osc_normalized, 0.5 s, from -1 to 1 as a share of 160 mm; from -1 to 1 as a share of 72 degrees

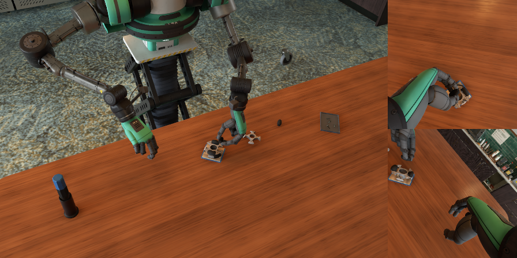R 477 -267 883, 0 0 -100, 93 36 0, 40, tips 15 19 124, 24 74 125, 7 75 125, -10 40 66, -21 39 60. L 518 16 849, -25 -58 -77, -68 -46 57, 11, tips 15 -33 124, 24 -59 125, 6 -60 125, -10 -43 56, -22 -42 51. Base. Camera 1290 -500 1810, -63 33 -70, 44 90 2

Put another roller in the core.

[0.000, 0.000, 0.000, 0.000, 0.000, 0.000, 0.16, 0.000, 0.000, 0.000, 0.000, 0.000, 0.000, 0.000, 0.000, 0.000, 0.000, 0.000, 0.000, 0.000, 0.000, 0.000, 0.010, 0.011, -0.226, -0.039, -0.029, 0.022, 1.00, 0.000, 0.000, 0.000, 0.000, 0.000, 0.000, 0.000, 0.000, 0.000, 0.000, 0.000, 0.000, 0.000, 0.000, 0.000, 0.000, 0.000, 0.000]
